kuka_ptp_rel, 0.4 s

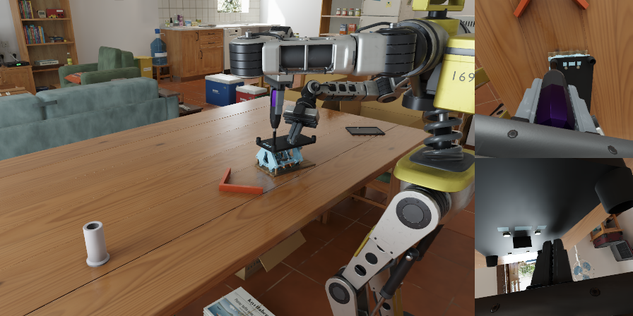R joints 46 23 -65 91 -91 60 124, 389 66 107, -17 75 -64, -97 -23 0, 2. L joints 86 42 -84 112 -92 95 -50, 402 142 225, 1 1 -100, 86 -51 0, 32. Torso joints 436. Base. Camera -271 1029 520, 63 -67 -38, -73 -69 1

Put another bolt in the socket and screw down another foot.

R: PTP_REL {A1 -0.34, A2 -0.24, A3 -0.14, A4 -0.72, A5 -0.03, A6 -0.27, A7 -0.72}
R: GRIP(0.0)
L: PTP_REL {A1 0.88, A2 -0.03, A3 0.68, A4 0.01, A5 1.08, A6 0.92, A7 0.08}
L: GRIP(22.0)
